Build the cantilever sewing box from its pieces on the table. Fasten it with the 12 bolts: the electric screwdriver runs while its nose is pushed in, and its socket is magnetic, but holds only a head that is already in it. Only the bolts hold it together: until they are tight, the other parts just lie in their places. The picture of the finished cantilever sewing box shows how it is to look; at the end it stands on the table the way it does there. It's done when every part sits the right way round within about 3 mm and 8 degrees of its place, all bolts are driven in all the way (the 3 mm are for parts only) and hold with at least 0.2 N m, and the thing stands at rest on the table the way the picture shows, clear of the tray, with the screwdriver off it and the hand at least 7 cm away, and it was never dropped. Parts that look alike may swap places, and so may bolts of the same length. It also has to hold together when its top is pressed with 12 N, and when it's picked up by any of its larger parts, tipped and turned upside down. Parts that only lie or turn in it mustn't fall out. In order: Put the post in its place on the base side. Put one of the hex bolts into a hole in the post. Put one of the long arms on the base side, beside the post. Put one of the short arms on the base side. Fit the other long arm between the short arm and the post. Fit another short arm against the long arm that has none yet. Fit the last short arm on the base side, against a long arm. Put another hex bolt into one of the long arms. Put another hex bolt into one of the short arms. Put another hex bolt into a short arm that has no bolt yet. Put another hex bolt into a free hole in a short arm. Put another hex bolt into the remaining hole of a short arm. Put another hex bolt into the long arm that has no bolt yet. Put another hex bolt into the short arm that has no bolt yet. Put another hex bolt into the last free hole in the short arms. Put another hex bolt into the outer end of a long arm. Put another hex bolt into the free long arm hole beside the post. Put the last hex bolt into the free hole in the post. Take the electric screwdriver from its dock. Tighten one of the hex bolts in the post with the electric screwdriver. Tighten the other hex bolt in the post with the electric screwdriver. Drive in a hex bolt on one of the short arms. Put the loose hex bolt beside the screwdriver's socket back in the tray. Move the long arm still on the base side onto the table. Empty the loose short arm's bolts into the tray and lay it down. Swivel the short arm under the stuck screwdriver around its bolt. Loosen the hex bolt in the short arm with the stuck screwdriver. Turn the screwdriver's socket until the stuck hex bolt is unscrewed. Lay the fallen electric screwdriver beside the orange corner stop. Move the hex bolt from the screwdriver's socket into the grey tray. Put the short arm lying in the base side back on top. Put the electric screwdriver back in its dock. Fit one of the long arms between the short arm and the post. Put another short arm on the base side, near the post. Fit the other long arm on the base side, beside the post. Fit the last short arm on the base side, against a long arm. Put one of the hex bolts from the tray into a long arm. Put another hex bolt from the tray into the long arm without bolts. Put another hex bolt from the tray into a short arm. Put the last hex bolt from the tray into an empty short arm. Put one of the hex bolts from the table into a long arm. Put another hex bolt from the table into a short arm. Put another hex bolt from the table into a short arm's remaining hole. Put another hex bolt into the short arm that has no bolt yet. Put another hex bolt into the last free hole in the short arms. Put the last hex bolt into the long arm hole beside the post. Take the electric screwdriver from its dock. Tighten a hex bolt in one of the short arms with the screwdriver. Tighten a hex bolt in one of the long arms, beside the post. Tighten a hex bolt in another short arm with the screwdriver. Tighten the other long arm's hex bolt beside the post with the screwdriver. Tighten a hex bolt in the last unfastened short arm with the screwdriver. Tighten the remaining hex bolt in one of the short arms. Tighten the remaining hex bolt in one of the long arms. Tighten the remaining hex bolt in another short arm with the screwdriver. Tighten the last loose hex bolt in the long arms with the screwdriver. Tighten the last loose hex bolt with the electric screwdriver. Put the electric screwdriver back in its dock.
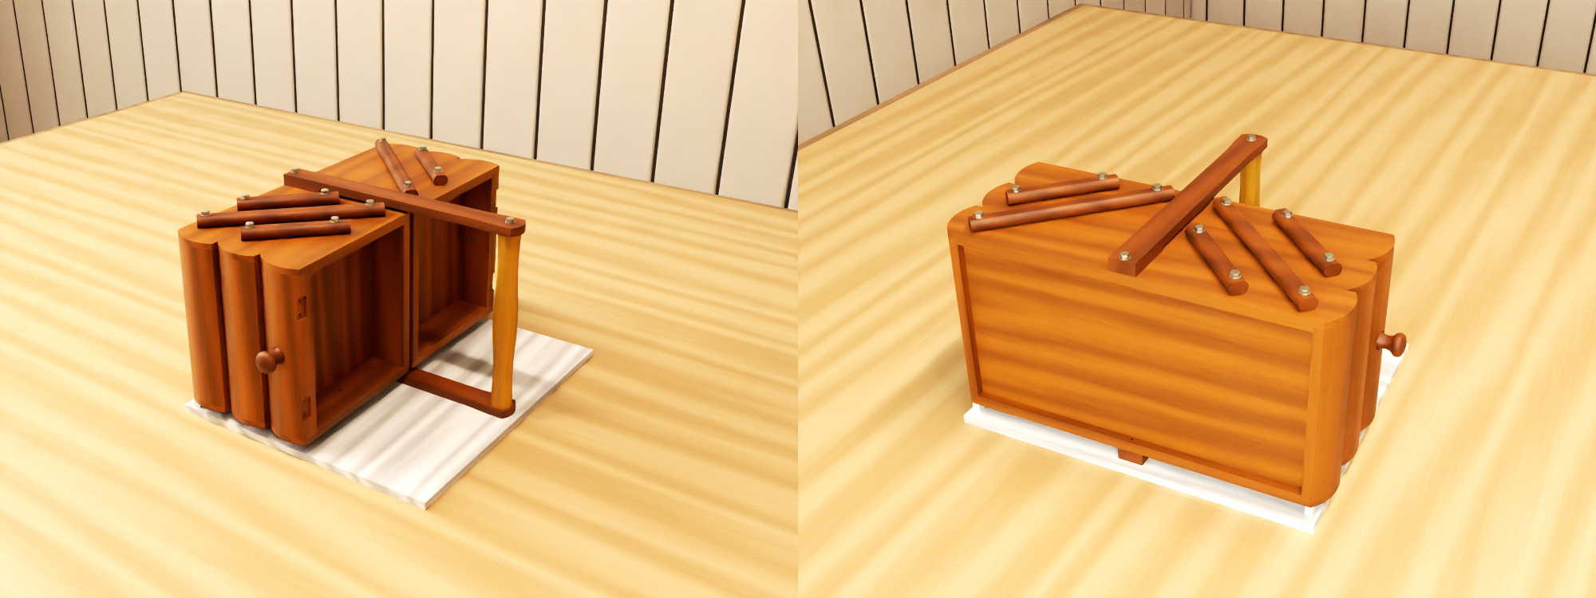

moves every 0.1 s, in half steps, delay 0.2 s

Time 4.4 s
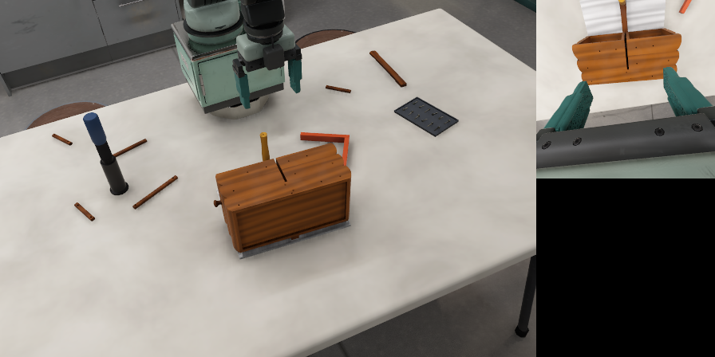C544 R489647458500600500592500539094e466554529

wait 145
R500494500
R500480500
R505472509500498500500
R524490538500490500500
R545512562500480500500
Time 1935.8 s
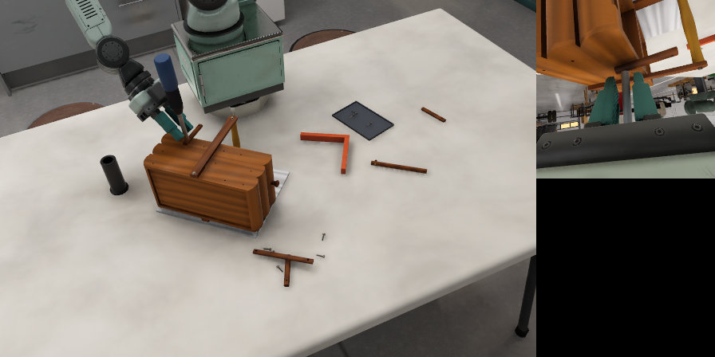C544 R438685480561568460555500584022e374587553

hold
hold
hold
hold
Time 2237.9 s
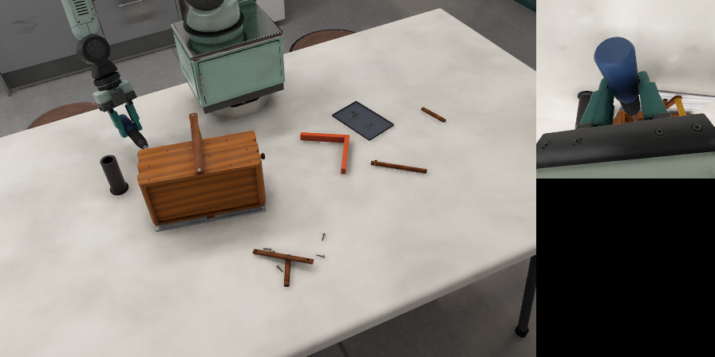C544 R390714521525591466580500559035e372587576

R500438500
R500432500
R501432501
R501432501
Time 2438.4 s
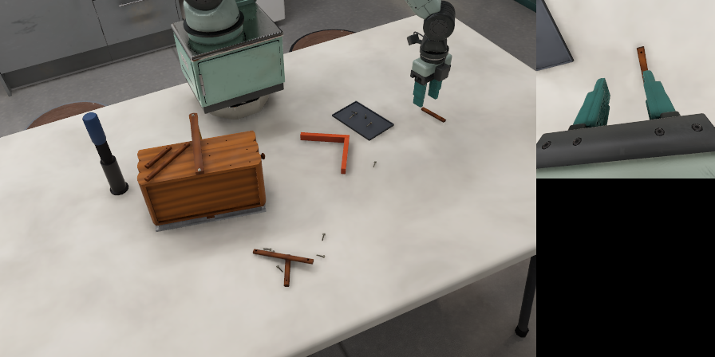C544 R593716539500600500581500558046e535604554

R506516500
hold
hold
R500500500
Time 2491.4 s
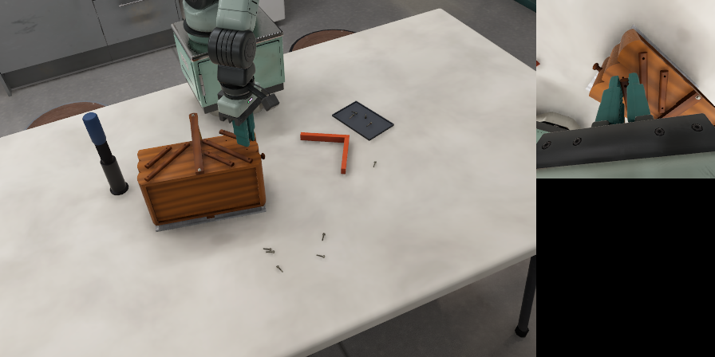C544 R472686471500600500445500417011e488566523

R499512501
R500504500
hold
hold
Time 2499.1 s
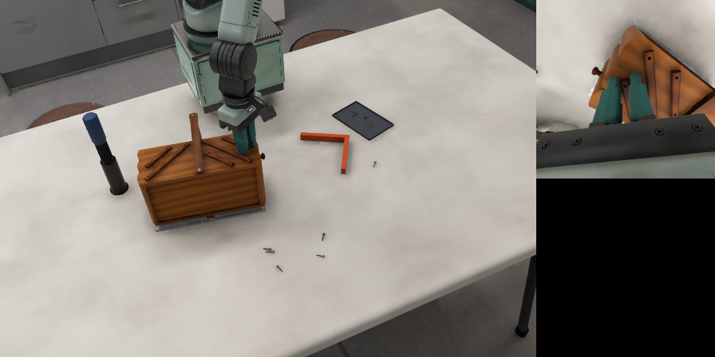C544 R472692472500600500443500418015e489568520

R541450511495482491500
R567458522493472487540
R587476528492464483540
R592498534492462480540
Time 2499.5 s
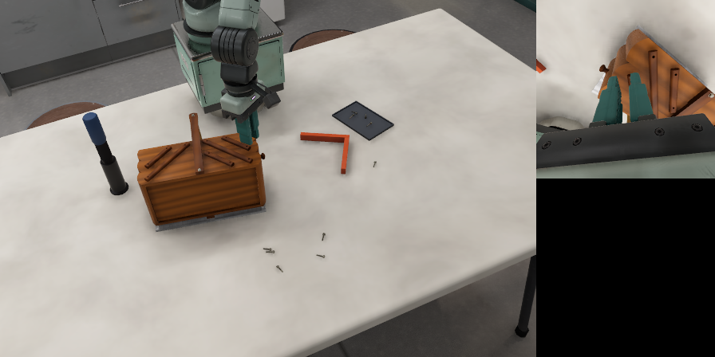C544 R478683474505600497451500413015e486561529

R592516540494462479540
R586528543495464480540
R586534548495464480532
R577536554498466480500
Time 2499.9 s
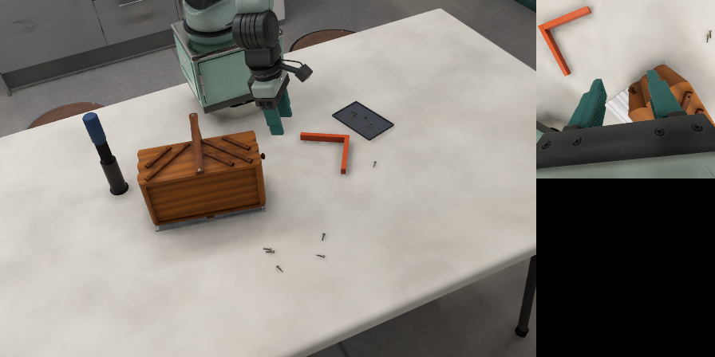C544 R498684482520598496477500403069e482559530

R575536556499468482500
R574538562501468480500
R570536563501466480500e501530458
R566536567503466480500
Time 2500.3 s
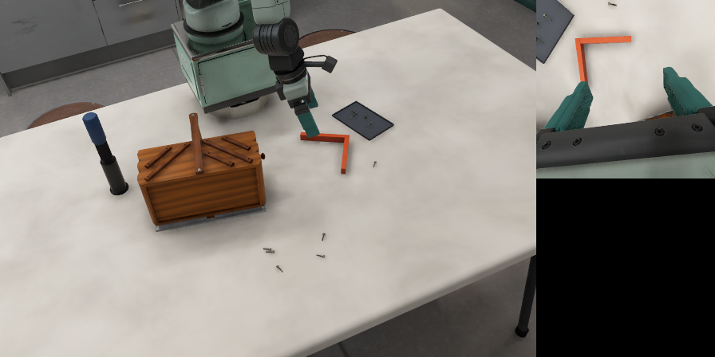C544 R516691494534594501503500400094e480563522

R564538571505466482500
R560540576505466482500
R555538577506466480500
R551538578508466482500
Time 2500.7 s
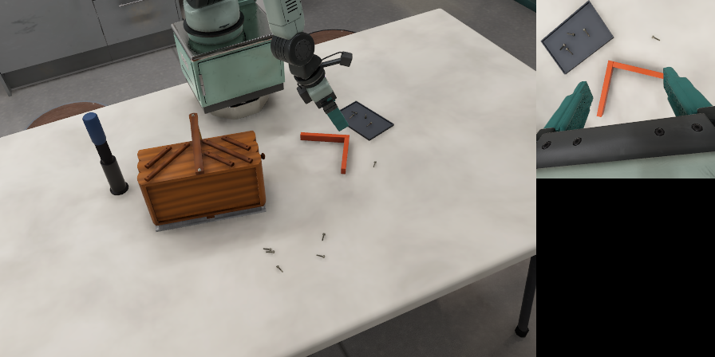C544 R530700510545588514528500404094e485571514

R547538579508466482500
R536534571508470485500
R528528559507474488500
R516522537506484492500
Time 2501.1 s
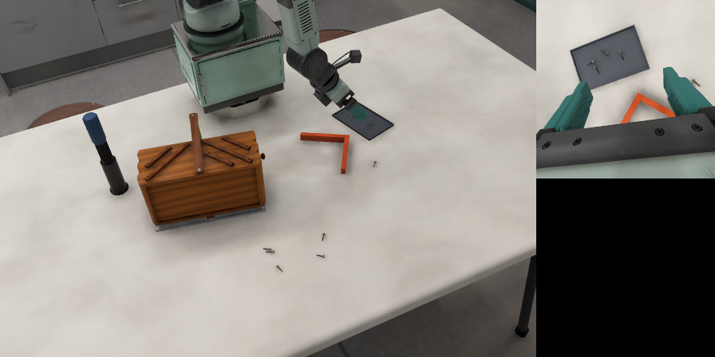C544 R540708527550581531552500414094e494582509

R508520520503492494500
R504516507501496499500
R500508503
hold
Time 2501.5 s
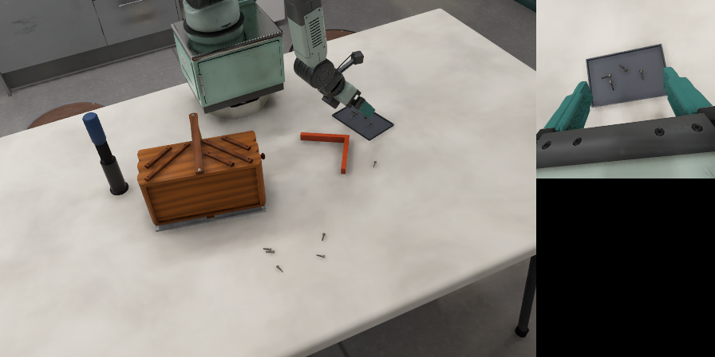C544 R543713534551577539561500420094e498588507

hold
hold
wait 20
R501500501501496499500
R508502506503486494500
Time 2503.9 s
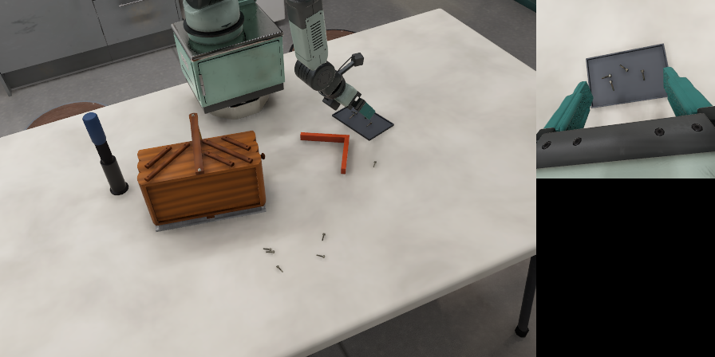C544 R543714534551577539561500421094e498589507

R515504510507474490460
R521506516513458488460e527534497
R522508521516446488460
R520510522517442489460
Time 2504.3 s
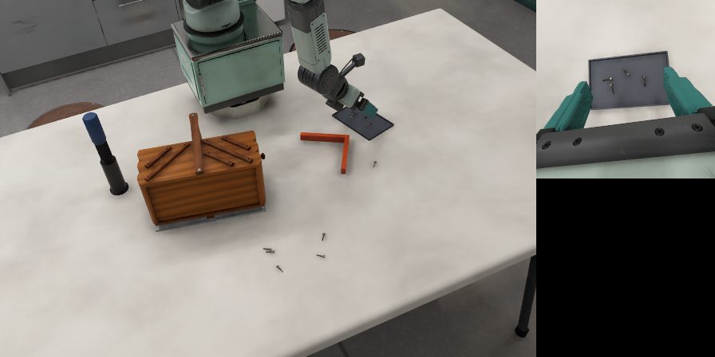C544 R546714536548572550572500431094e501593505

R516512520519444491460
R514516517516454493465
R508520512511468495500
R503522506506484497500
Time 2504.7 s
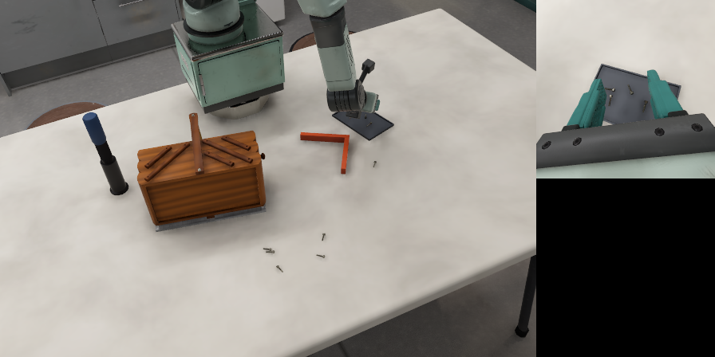C544 R550717541526561575594500467041e511605508

R501520501
R501512501
hold
R500500500
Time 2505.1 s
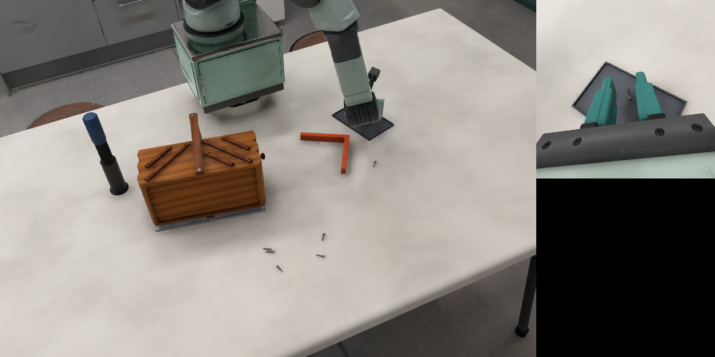C544 R551721542519557580597500477028e513611508

hold
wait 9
R500502500500500500485
R499510499
R499518499
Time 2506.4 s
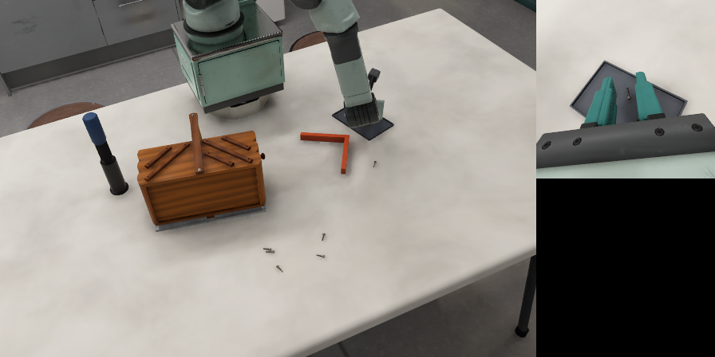C544 R551721542519558580597500477028e513611508

R499522499
R501520499
R501514499
R500510500
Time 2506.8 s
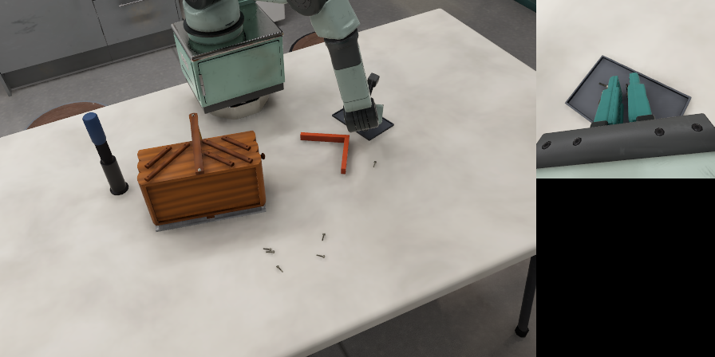C544 R551725542519557580597500477013e514615507

hold
hold
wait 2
Re493504493
hold
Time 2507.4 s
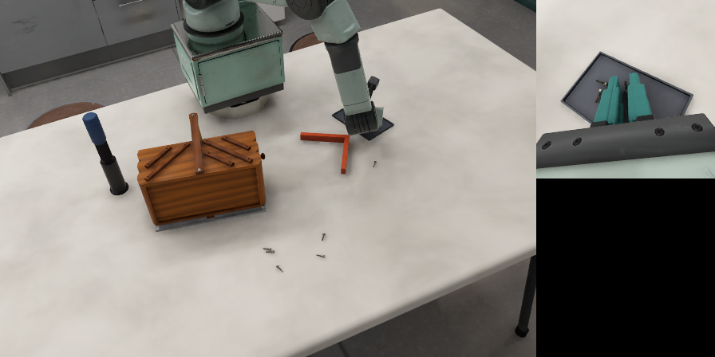C544 R551726541519557580597500477013e514616507

hold
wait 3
R500502500500500500487
hold
hold
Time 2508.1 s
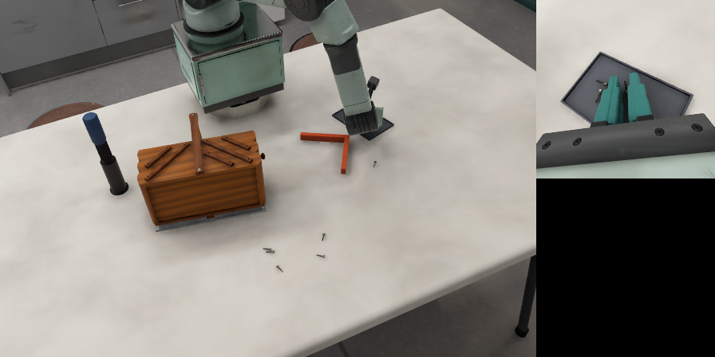C544 R551726542519557580597500477013e513616506

hold
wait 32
R500500500
R499488499
R499472496499500501500
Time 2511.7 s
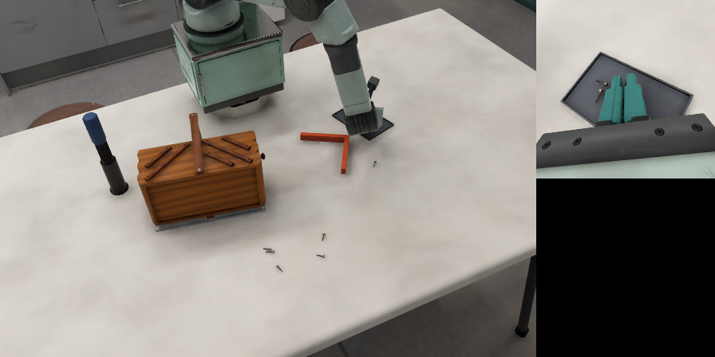C544 R551726542519557580597500477006e513616506

R491462473489506502500
R482460443476512506500
R473458421470516509500
R466460417469516510500
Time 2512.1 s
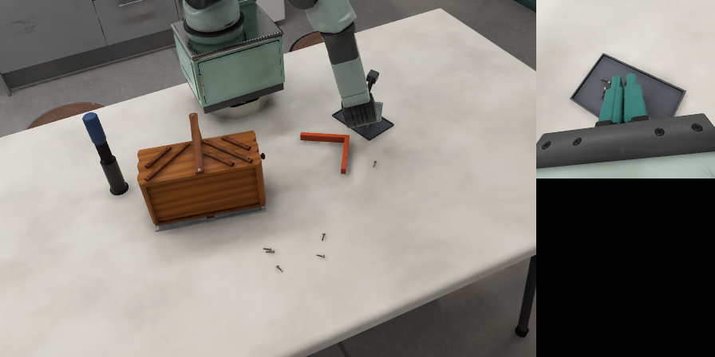C544 R549719535521565573596500472006e510605507

R459460415467518512500
R456460415466518513500
R453460415466516513500
R449460416468516513500
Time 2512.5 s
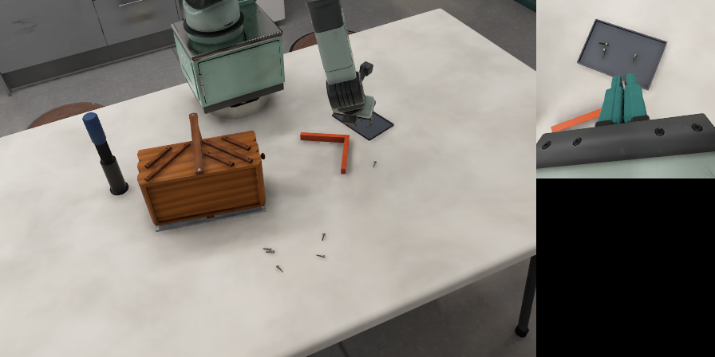C544 R540710516524582551592499460006e503588512

R445462420470516515500
R439462423470516517500
R433460426470516517500
R430460428471516516500
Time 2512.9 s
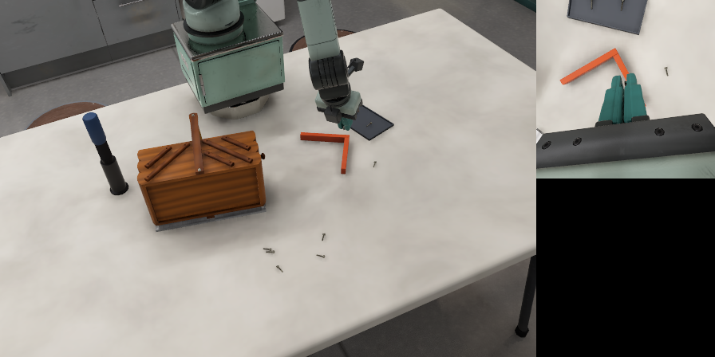C544 R528701498519594528586497449006e498576519

R426460430473516517500
R424460434472516520500
R421460439471516522500
R420458444471516522500
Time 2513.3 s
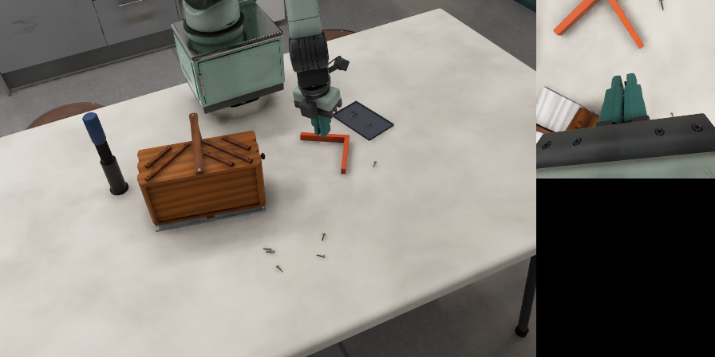C544 R512692483509599505579496439006e495568526

R418458448472516523500
R415458450474516525500
R411464455472516526500
R412472459474518527500
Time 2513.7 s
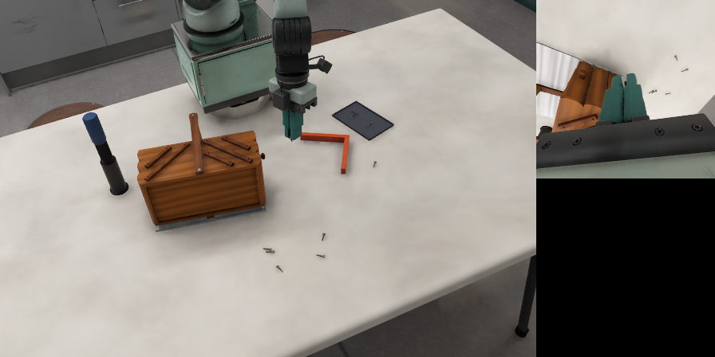C544 R494683471492598484572494431006e497564534

R426488468478516526500
R439504475481512521500
R462516486488506514500
R485522495
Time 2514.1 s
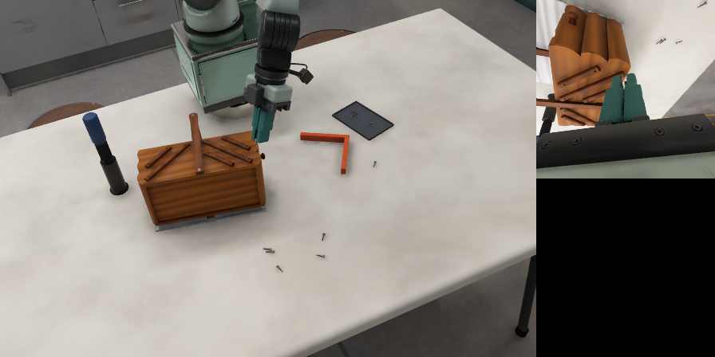C544 R478680463473591469565493424006e505568538

R499516499
hold
hold
hold
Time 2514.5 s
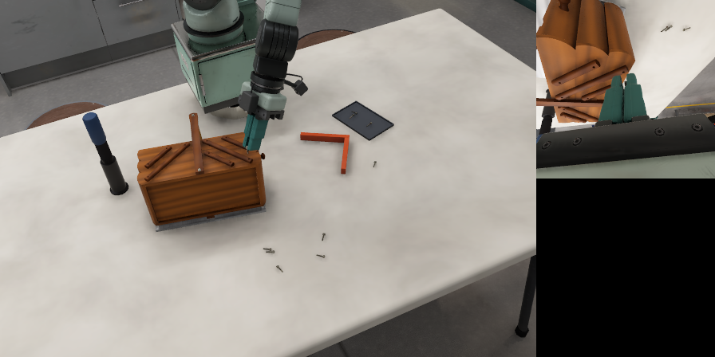C544 R476683462470590468564494424006e507571536

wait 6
R499504501499500501500
R499510501497500500500
R500512500497500500500
R500510500496500501500
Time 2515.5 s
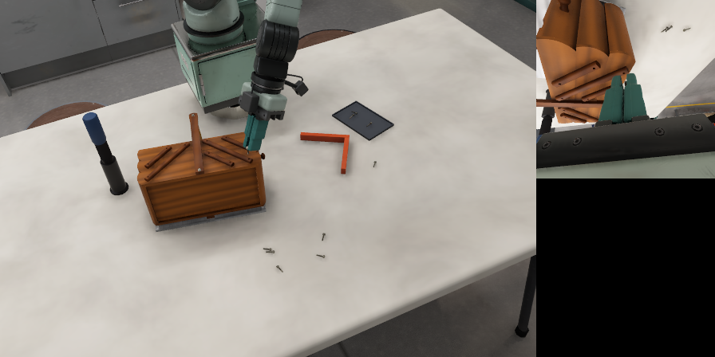C544 R476684463470589467564493424006e508572536

R500510500
R500508500
R500506500
R500506500
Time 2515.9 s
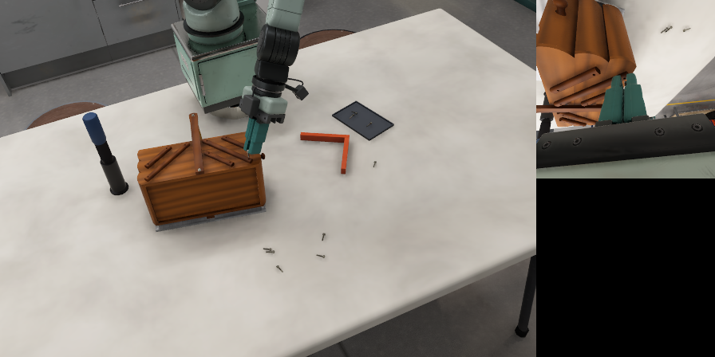C544 R476686463469589465564492424006e509573536

R500506500
R500504500
R500504500
R500504500
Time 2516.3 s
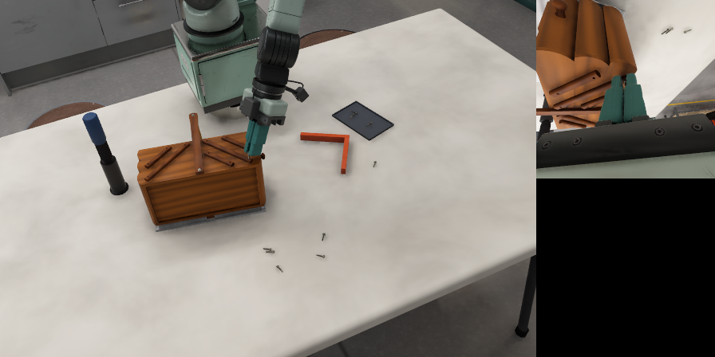C544 R476687463469589465564492424006e509574535

R499504499
R500504500
R500504500
R500504500
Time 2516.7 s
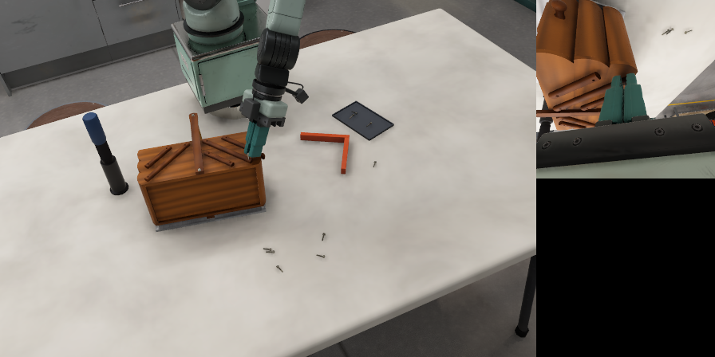C544 R476688463469589465564492424006e509574534

R501504499
R503504500
R501504501
R500504500
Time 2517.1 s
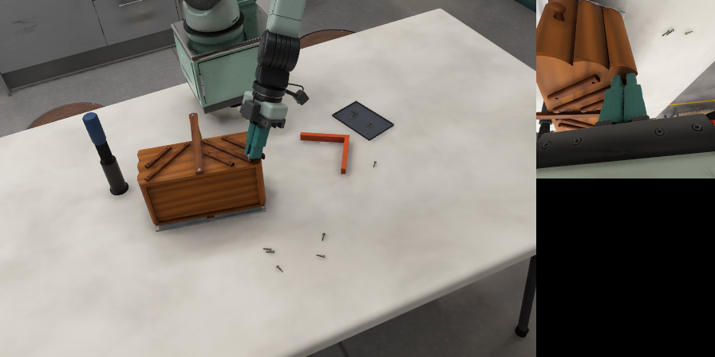C544 R476689462469589465564492424006e509575534

R500506500
hold
R500500500
hold
